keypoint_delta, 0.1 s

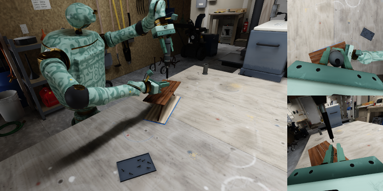R 101 410 866, 84 16 52, 53 0 -85, 12. L 112 222 867, 22 91 -34, -85 0 -53, 31. Base. Camera 601, -3 48 87, 100 6 0

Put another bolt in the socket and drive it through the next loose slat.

R496497497496507503501507496 L500502503527499516474499483
